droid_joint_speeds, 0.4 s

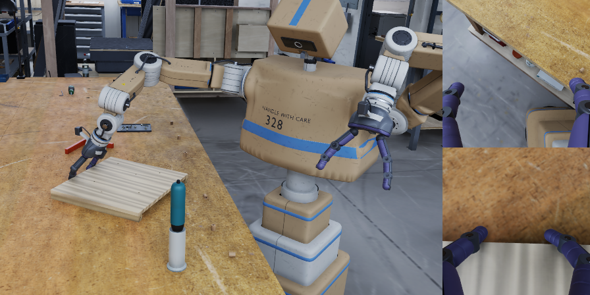R joints 106 48 -123 75 -76 -17 -76, 463 -575 789, 13 -52 -84, -97 -24 0, 70, tips 0 -44 146, 0 43 146. L joints 161 47 -124 122 -72 16 -109, 427 319 1046, 53 0 -85, 0 -100 0, 126, tips 0 75 146, 0 -74 147. Torso joints 377. Base. Camera 1352 635 1440, -76 -55 -35, -60 80 5

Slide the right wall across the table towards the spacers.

[0.03, 0.03, -0.01, -0.07, 0.02, 0.02, -0.11, 0.44, 0.000, 0.000, 0.000, 0.000, -0.002, 0.004, 0.00, 0.00, 0.00, 0.00, 0.00, 0.00, 0.00, 0.00, 0.000, 0.000, 0.000, 0.000, 0.000, 0.000, 0.000, 0.000, 0.000, 0.000]
